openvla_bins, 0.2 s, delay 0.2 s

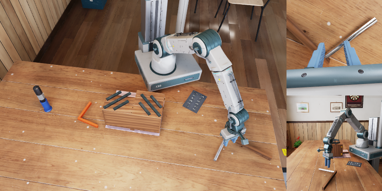R 444 239 1202, 11 66 75, -93 33 -16, 38. Base. Camera 1937, 0 -60 -80

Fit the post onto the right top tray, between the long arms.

139 121 136 119 107 99 87 128 128 128
